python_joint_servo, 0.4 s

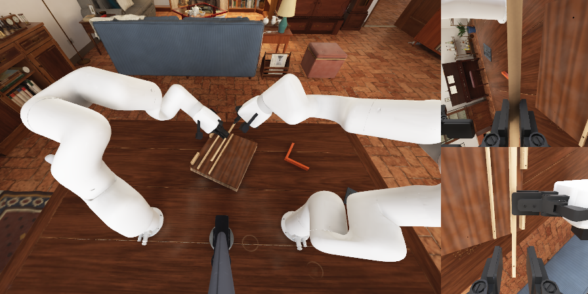R joints 74 -33 -41 143 -7 35 61, 424 -74 285, 23 49 -84, 36 76 54, 28. L joints 32 5 -13 124 61 74 143, 407 4 226, -36 -76 -54, 23 50 -84, 10. Camera -87 2 799, 59 2 -81, 3 -100 0
right.servo_j([1.287, -0.574, -0.722, 2.487, -0.117, 0.609, 1.070])
right.gripper.move(0.028)
left.servo_j([0.566, 0.093, -0.223, 2.162, 1.072, 1.300, 2.504])
left.gripper.move(0.010)

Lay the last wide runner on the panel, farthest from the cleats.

right.servo_j([1.308, -0.543, -0.744, 2.492, -0.101, 0.572, 1.056])
left.gripper.move(0.000)
